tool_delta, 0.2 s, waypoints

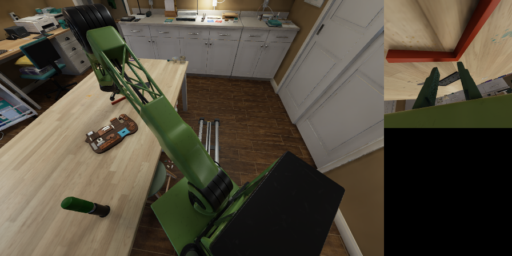R -546 672 893, 3 82 57, -97 -11 22, 40. Base. Camera 710, 0 78 63, 100 0 0

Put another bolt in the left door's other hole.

R464508528492487492500 B500500500
